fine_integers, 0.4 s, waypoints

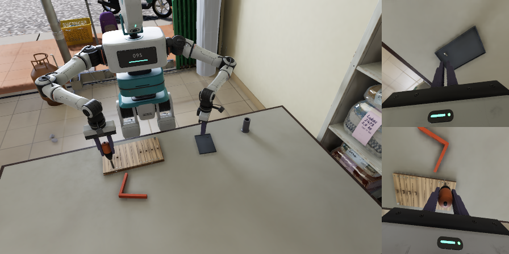R 526 -224 909, 0 0 -100, 3 -100 0, 37. L 405 290 801, -3 -6 -100, 87 -49 0, 8. Base. Camera 1398 -36 1761, -73 18 -66, 26 97 -2
52599,-22421,90933,-31403,-452,5,3749,40520,28997,80098,26809,15651,-944,800,0,0,0

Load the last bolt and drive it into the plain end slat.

52587,-22410,91052,-31405,-454,2,2754,41523,29608,79270,22362,21298,-846,900,0,-1,0
